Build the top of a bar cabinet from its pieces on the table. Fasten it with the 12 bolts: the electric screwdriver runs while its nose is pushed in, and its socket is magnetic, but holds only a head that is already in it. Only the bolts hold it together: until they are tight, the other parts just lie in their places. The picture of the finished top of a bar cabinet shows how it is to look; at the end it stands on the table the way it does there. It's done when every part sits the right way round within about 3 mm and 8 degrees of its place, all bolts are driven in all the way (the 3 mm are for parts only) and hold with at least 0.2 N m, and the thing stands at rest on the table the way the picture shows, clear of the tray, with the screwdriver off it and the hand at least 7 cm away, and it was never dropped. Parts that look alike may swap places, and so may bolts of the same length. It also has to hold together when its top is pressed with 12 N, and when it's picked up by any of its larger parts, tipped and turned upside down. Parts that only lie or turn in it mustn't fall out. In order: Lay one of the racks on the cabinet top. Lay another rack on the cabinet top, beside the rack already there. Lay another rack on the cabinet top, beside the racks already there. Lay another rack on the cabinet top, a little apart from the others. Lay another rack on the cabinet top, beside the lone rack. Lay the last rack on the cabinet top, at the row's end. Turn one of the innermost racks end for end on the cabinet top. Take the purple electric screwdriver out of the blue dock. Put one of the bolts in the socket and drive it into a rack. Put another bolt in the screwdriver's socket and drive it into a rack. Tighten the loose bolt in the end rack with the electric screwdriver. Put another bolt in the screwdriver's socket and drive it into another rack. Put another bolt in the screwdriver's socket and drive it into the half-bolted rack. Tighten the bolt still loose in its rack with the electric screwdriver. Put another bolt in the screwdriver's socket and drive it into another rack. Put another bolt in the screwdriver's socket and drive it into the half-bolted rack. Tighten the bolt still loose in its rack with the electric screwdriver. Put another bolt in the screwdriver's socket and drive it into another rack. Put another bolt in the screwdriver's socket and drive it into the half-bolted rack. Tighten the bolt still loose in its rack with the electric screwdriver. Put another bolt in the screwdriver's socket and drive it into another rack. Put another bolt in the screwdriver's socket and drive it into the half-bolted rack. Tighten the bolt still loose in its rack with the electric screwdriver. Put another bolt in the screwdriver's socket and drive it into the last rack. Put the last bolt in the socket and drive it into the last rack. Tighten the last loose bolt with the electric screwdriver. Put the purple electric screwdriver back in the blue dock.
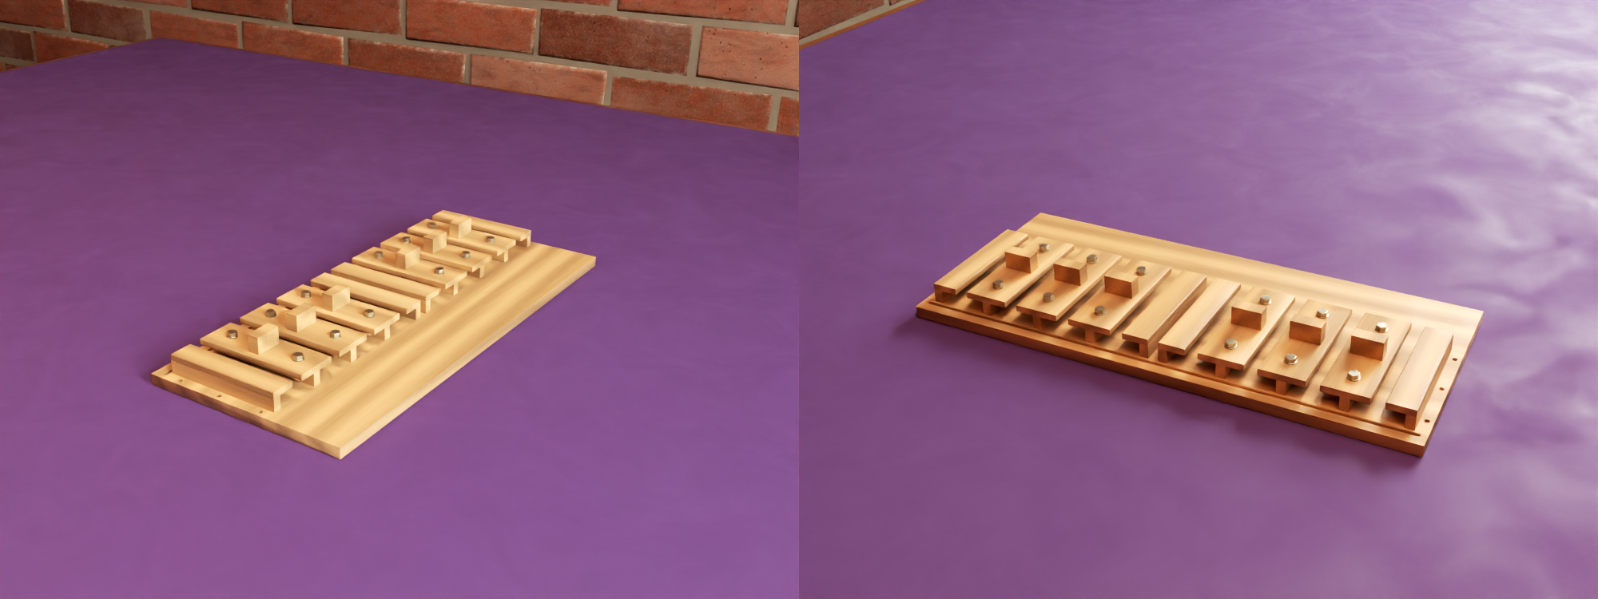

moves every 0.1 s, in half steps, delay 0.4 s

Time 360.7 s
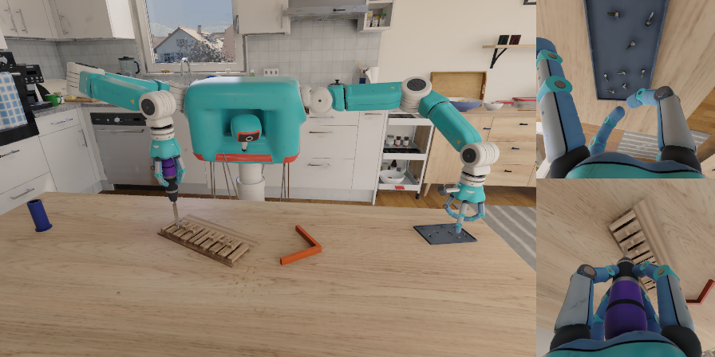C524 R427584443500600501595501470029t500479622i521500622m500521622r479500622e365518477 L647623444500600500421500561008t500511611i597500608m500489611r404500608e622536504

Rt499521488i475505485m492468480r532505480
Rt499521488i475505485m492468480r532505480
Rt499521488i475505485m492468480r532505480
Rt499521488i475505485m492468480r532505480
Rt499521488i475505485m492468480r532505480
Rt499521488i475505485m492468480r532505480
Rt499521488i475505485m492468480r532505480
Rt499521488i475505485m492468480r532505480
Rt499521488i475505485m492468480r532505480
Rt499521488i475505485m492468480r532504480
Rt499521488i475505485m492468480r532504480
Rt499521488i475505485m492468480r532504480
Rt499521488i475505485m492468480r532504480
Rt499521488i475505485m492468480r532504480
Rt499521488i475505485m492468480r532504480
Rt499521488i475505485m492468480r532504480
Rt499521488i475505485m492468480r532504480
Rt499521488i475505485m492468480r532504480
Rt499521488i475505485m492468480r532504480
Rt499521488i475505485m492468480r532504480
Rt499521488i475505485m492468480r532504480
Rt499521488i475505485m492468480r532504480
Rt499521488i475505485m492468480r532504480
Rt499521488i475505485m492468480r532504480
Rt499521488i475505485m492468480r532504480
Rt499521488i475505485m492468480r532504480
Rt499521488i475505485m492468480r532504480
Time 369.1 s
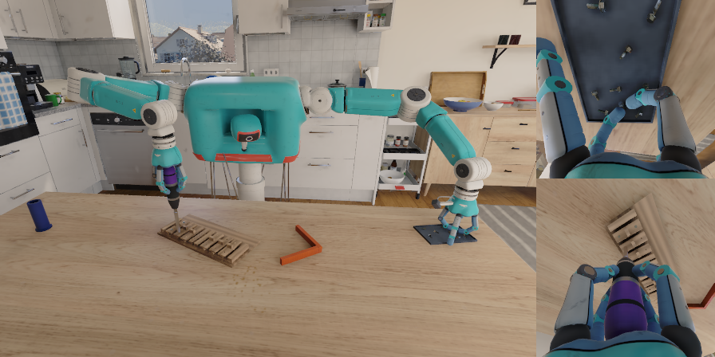C524 R427590443500600501595500470029t500479622i521500622m500521622r479500622e365521475 L646635445500600499423501564008t500510610i597500608m500489610r404500608e622544503

Rt499521488i474504484m493469480r532504480 Lt500497501m500503501
Rt499521488i474504484m493469480r532504480 Lt500496501m500504501
Rt499521488i474504484m493468480r531504480 Lm500505500
R501500502t499521488i474504484m493468480r531504480 Lt500496500m500505500
R501502502t499521488i474504484m493468480r531504480 Lt500500501m500501500
R499504502t499521489i474504485m493469481r531504481 Lt500498499i499500501m500503498r501500501
R500506500t499521489i474504485m493469481r531504481 L499502502t500498498i497500503m500504497r503500503
R500506500t499521489i474504485m493469481r531504481 Lt500497498i495500504m500505497r505500504
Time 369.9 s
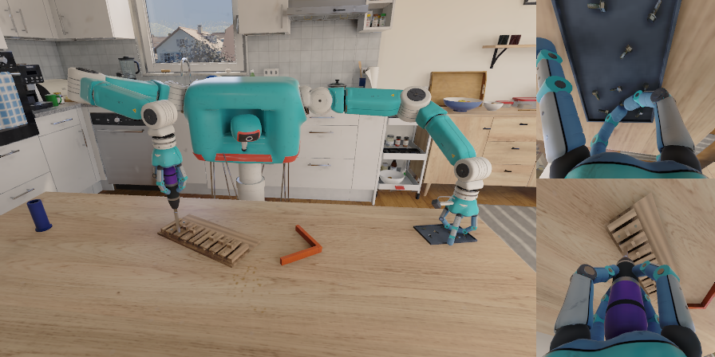C524 R427590443500600501595500470029t500479622i521500622m500521622r479500622e365521475 L646635445500600499423501564000t500507611i597500608m500494611r404500608e622544503

R499506502t499521488i474504484m493468480r532504480 Li495500504r505500504
Rt499521488i474504484m493468480r532504480 Li496500503r504500503
Rt499521489i474504485m493469481r531504481 Li495500503r504500503
Rt499521489i474504485m493469481r531504481 Li495500503r505500503
Rt499521489i474504485m493469481r531504481 Li495500503
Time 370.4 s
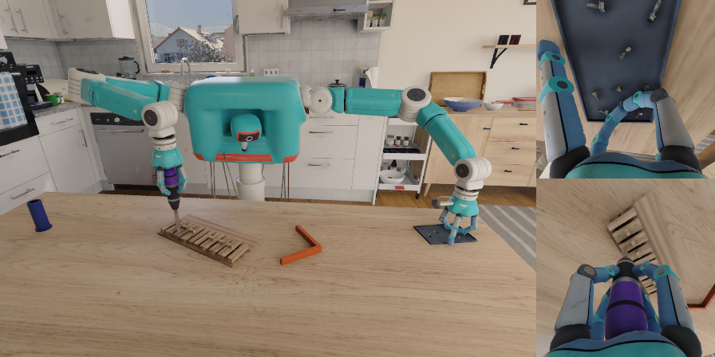C524 R427591443500600500595500470029t500479622i521500622m500521622r479500622e365522475 L646635445500600499423501564000t500506610i593500611m500494610r407500611e622544503

Rt499521489i474504485m493468481r531504481 L499498502r504500503
Rt499521489i474504485m493468481r531504481 L499496502r504500503
Rt499521489i474504485m493469481r531504481 L499490502r504500503
Rt499521488i474504484m493468480r531504480 L499486502t500496498i497500502m500506496r505500503
Rt499521488i474504484m493468480r531504480 L499486502t500496497i496500503m500507495r505500503
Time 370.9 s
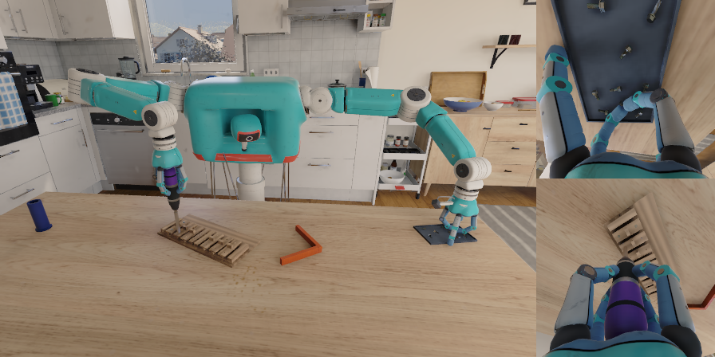C524 R427591443500600500595500470029t500479622i521500622m500521622r479500622e365522475 L646635445500600499423501564000t500506610i588500614m500494610r411500614e622544503

Rt499521489i474504485m493468481r531504481 L500486500t500495496i495500503m500508494r505500503
Rt499521489i474504485m493469481r531504481 Li494500503r506500503
Rt499521489i474504485m493469481r531504481 Li494500503
Rt499521489i474504485m493468480r532504480 Li495500503r505500502
Rt499521489i474504485m493468480r532504481 Lr504500502
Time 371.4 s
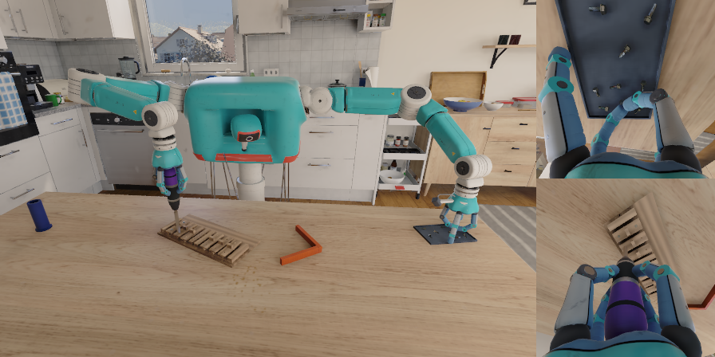C524 R427591443500600500595500470029t500479622i521500622m500521622r479500622e365522475 L646633445500600499423501564000t500505611i586500616m500495611r416500618e623542504

Rt499521489i474504485m493468480r531504481
Rt499521489i474504485m493469481r531504481 Li495500503
Rt499521488i474504484m493469480r531504480 Lt500497498m500506496
Rt499521489i474504485m493468480r532504480 Li498500501m500505497r497500499
Rt499521489i474504485m493468480r532504480 Li501500500r494500497
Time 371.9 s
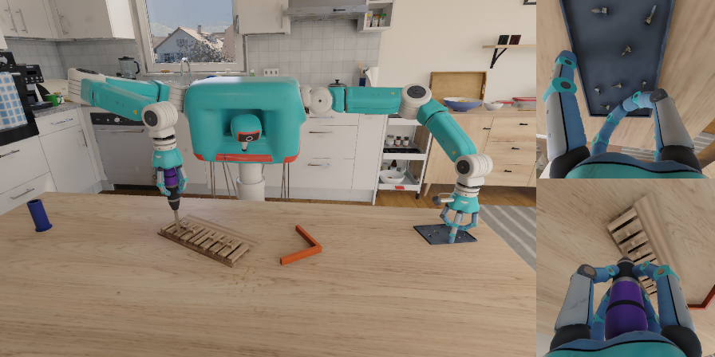C524 R427591443500600500595500470029t500479622i521500622m500521622r479500622e365522475 L646632445500600499423501564000t500505610i581500619m500495611r423500621e623541504

Rt499521489i474504485m493468480r531504481 Li502500499r494500497
Rt499521489i474504485m493468481r531504481 Li502500499r495500497
Rt499521488i474504484m493468480r531504480 Lr496500498
Rt499521489i474504485m493468480r532504480 Li501500499
Rt499521489i474504485m493468480r532504480
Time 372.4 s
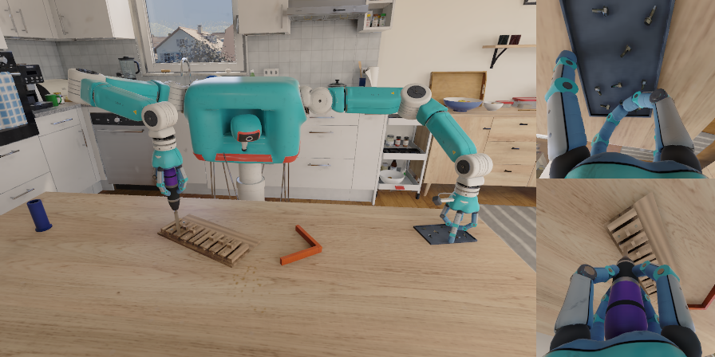C524 R427591443500600500595500470029t500479622i521500622m500521622r479500622e365522475 L646632445500600499423501564000t500505611i582500619m500495611r421500620e623541504

Rt499521489i474504485m493468481r531504481 Li501500499
Rt499521489i474504485m493468480r531504481
Rt499521489i474504485m493468480r531504481
Rt499521489i474504485m493468480r532504480
Rt499521489i474504485m493468480r532504480
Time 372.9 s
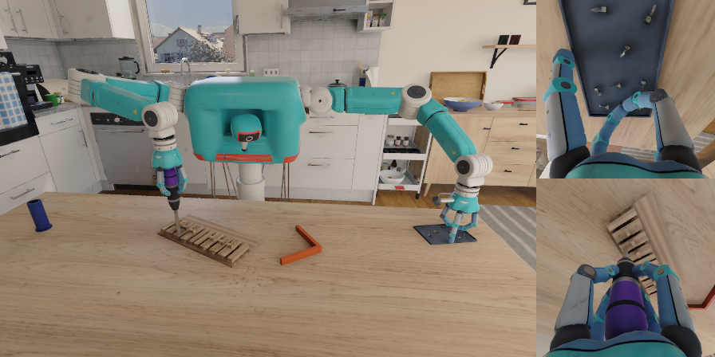C524 R427591443500600500595500470029t500479622i521500622m500521622r479500622e365522475 L646632445500600499423501564000t500505610i584500618m500495611r416500618e623541504

Rt499521489i474504485m493468480r531504480
Rt499521489i474504485m493468480r531504481
Rt499521489i474504485m493468480r531504481
Rt499521489i474504485m493468480r532504480
Rt499521489i474504485m493468480r532504480
Rt499521489i474504485m493468480r531504480
Rt499521489i474504485m493468480r531504481
Rt499521489i474504485m493468480r531504481
Rt499521489i474504485m493468480r532504480
Rt499521489i474504485m493468480r532504480
Rt499521489i474504485m493468480r531504480
Rt499521489i474504485m493468480r531504481
Rt499521489i474504485m493468480r531504481
Rt499521489i474504485m493468480r532504480 Li499500501
Rt499521489i474504485m493468480r532504480 Li498500501r501500500
Rt499521489i474504485m493468480r532504480 Li497500502r502500501
Rt499521489i474504485m493468480r531504481 Li497500502r502500501
Rt499521489i474504485m493468480r531504481 Lr502500501
Rt499521489i474504485m493468480r531504480 Lt500498499i499500501m500503498
Rt499521489i474504485m493468480r532504480 Li499500500r501500500
Rt499521489i474504485m493468480r532504480 Lr499500499
Rt499521488i474504485m493468480r531504480 Li500500499
Rt499521489i474504485m493468480r531504481 Lr498500499
R499502502500498500500t499521489i474504485m493468480r531504481 Li501500500r498500499
R499500502500496500500t499521489i474504485m493468480r532504480 Lt500502500i505500498m500499499r495500497
R497498503501494498500t499521489i474504485m493468480r532504480 Lt500506500i508500495m500494500r491500494
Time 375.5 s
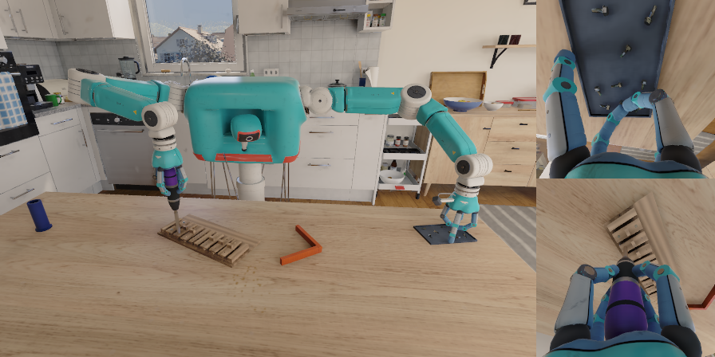C524 R427591443500600500595500470029t500479622i521500622m500521622r479500622e365522475 L646632445500600499423501564000t500505610i582500618m500496611r419500619e623541504

R493496504498492493500t499521489i474504485m493468480r532504480 Lt500508501i511500492m500491501r490500493
R483496508495494488500t499521489i474504485m493468480r531504481 L500492500500498500500t500507501i506500495r492500494
R469498512494496479500t499521489i474504485m493468480r531504480 L500484500500496500500i505500496r494500496
R460500515491498472500t499521489i474504485m493468480r532504480 L500480500500484500500i504500497r496500497
R456504514490500470500t499521489i474504485m493468480r532504480 L498482501500462500500i503500497m500499500
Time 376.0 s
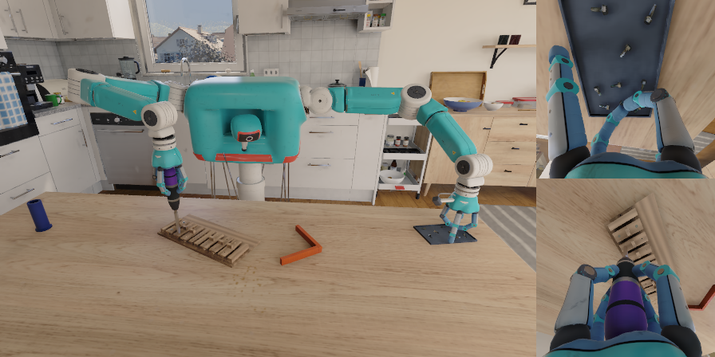C524 R427591443501600500596499473029t500479622i521500622m500521622r479500622e365522475 L646632445500600499423501564001t500508610i589500615m500494610r412500615e623541504

R458506515491500468500t499521489i474504485m493468480r532504480 L498490501500444500500
R458510515491500468500t499521489i474504485m493468480r532504480 L498494499500438500500i502500498
R460512515491500468500t499521489i474504485m493468480r532504480 L496494499500436500500
R461514513490500470500t499521489i474504485m493468480r531504480 L498494501500436500500
R465514513491500472500t499521488i474504485m493468479r531504480 L498494501500436500500
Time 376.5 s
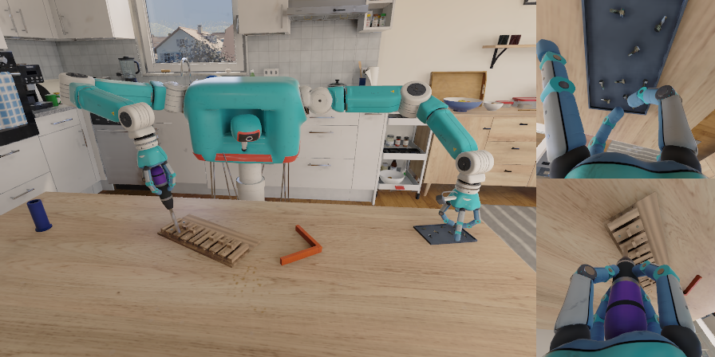C524 R419592446522597493594477476029t500479622i521500622m500521622r479500622e350525488 L645629445500600500412500548013t500513611i594500610m500487611r404500609e623540504

R474512509494500479500t499521489i474504485m493468480r532504480 L498494499500436500500i503500497
R484508506496500486500t499521488i474504485m493468479r532504480 L499494498500436500500
R493502502498500493500t499521488i474504485m493468479r532504480 L498494499500436500500
Rt499521488i474504485m493468479r532504480 L498494499500436500500i502500498
Rt499521488i474504485m493468479r532504480 L498494499500436500500
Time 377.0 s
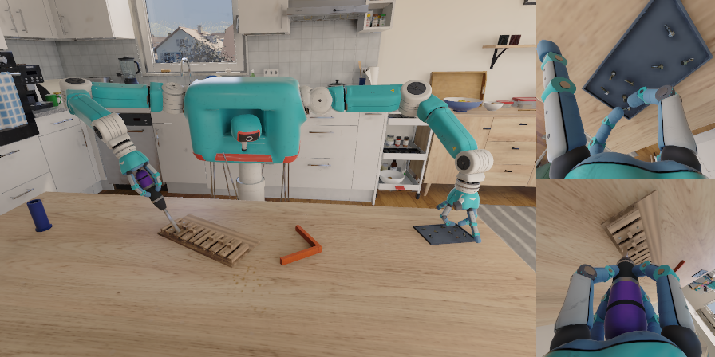C524 R409596449548587485584450479029t500479622i521500622m500521622r479500622e337530507 L645628445500600500400500490013t500513611i594500610m500487611r404500609e622539504

Rt499521489i474504485m493468480r532504480 L498494499500436500500
Rt499521489i474504485m493468480r532504480 L498494499498436499500
Rt499521488i474504485m493468479r532504480 L498494499498436499500
Rt499521488i474504485m493468479r532504480 L496494499500436500500
Rt499521488i474504485m493468479r532504480 L496494499499436502500
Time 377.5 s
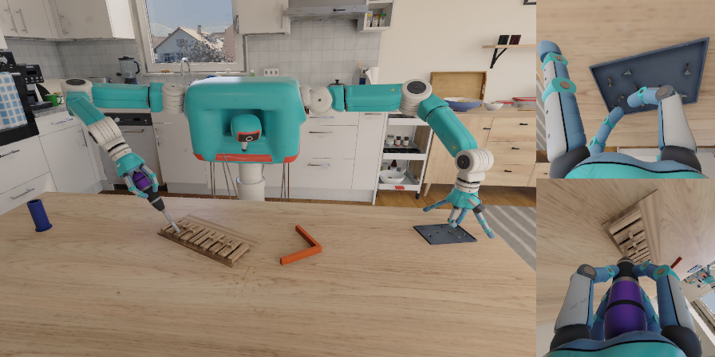C524 R407596449551584484582446480029t500479622i521500622m500521622r479500622e335531511 L644628444500600500423500436013t500513611i594500611m500487611r404500609e622538503

Rt499521489i474504485m493468480r532504480 L498494499500436500500i502500498
Rt499521489i474504485m493468480r532504480 L498494499500436500500
Rt499521488i474504485m493468479r532504480 L498494499500438500500
Rt499521488i474504485m493468479r532504480 L498494499500436500500
Rt499521488i474504485m493468479r532504480 L496494499500436500500i502500498
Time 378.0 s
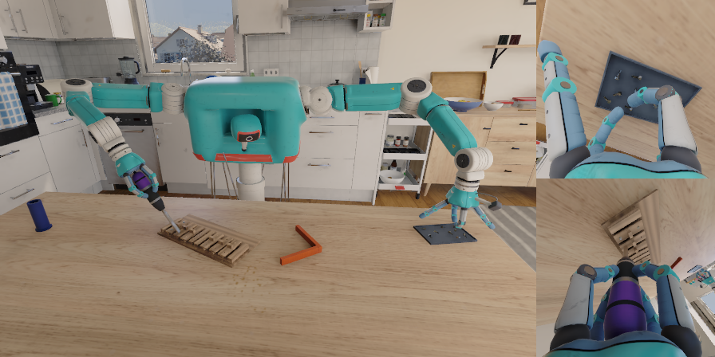C524 R407596449551584484582446480029t500479622i521500622m500521622r479500622e335531511 L643627444500600499473499404013t500513611i594500611m500487611r404500609e622537503

Rt499521489i474504485m493468480r532504480 L496494499500436500500
Rt499521489i474504485m493468480r532504480 L498492499500436500500
Rt499521488i474504485m493468479r532504480 L498494499500436500500i502500498
Rt499521488i474504485m493468479r532504480 L498494499500438500500
Rt499521488i474504485m493468479r532504480 L498494499500436500500i502500498
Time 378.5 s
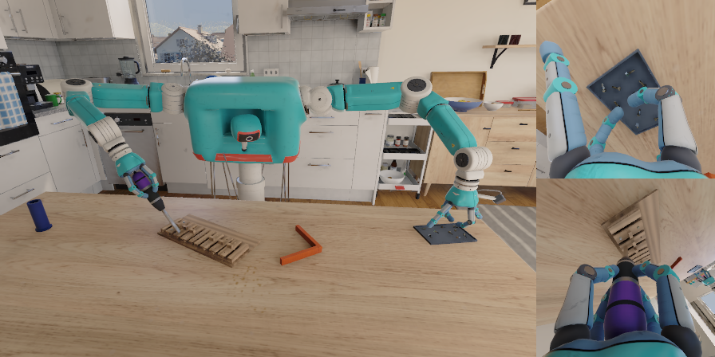C524 R407596449551584484582446480029t500479622i521500622m500521622r479500622e335531511 L642626443500600499531499405013t500513611i593500612m500487611r404500609e622536503

Rt499521489i474504485m493468480r532504480 L498494499500436500500i502500498
Rt499521489i474504485m493468480r532504480 L496494499500436500500i502500498
Rt499521488i474504485m493468479r532504480 L496494499500436500500
Rt499521488i474504485m493468479r532504480 L498494499500436500500
Rt499521488i474504485m493468479r532504480 L498494499500436500500i504500497
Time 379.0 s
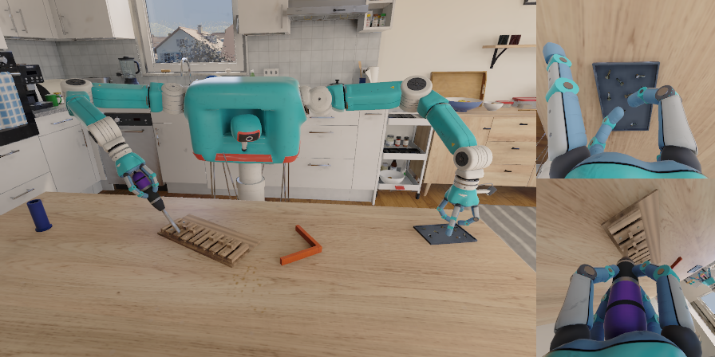C524 R407596449551584484582446480029t500479622i521500622m500521622r479500622e335531511 L642625443500600500579500439013t500513611i591500613m500487611r404500609e622535503

Rt499521489i474504485m493468480r532504480 L498494499500436500500
Rt499521489i474504485m493468480r532504480 L498494499500438500500
Rt499521488i474504485m493468479r532504480 L498494499500436500500i503500497
Rt499521488i474504485m493468479r532504480 L498494499500436500500i503500497
Rt499521488i474504485m493468479r532504480 L499494498500436500500i503500497
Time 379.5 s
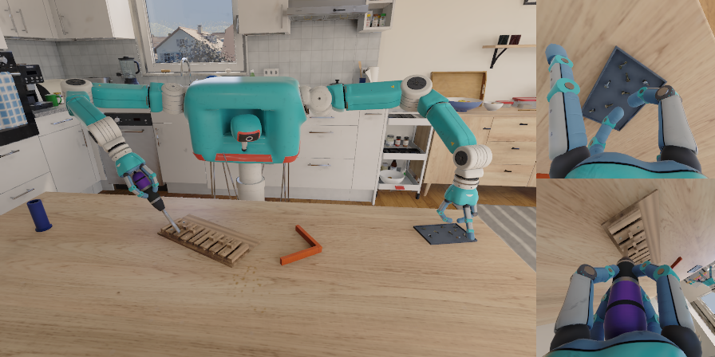C524 R407596449551584484582446480029t500479622i521500622m500521622r479500622e335531511 L641624443500600500600500493013t500513611i591500613m500487611r404500609e622534503

Rt499521488i474504485m493468479r532504480 L498494499498440499500i502500498
Rt499521489i474504485m493468480r532504480 L498494499498448499500
Rt499521489i474504485m493468480r532504480 L498494499500462500500
Rt499521488i474504485m493468479r532504480 L500496500499476502500i504500496
Rt499521488i474504485m493468479r532504480
